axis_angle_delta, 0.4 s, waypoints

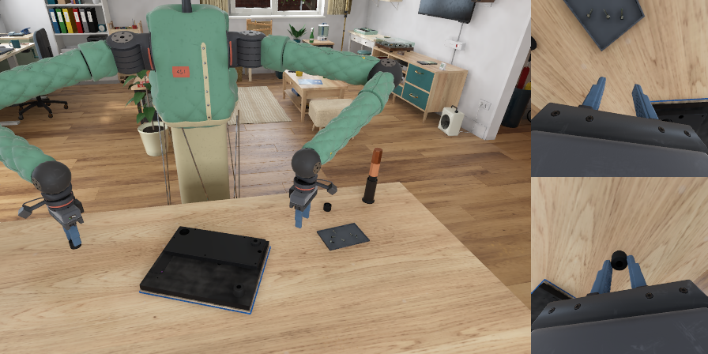R 674 -381 87, 1 0 -100, -77 -63 0, 28. L 686 312 73, 0 1 -100, 76 -65 -1, 48. Base. Camera 1531 21 758, -84 17 -51, 19 98 1

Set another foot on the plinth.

right position: 4.9 8.2 0.9; rotation: -0.02 0.00 1.00 17.5; gripper: 0.0
left position: -6.1 6.6 -0.5; rotation: 0.25 0.28 0.93 0.6
base: 0.0 0.0 0.0
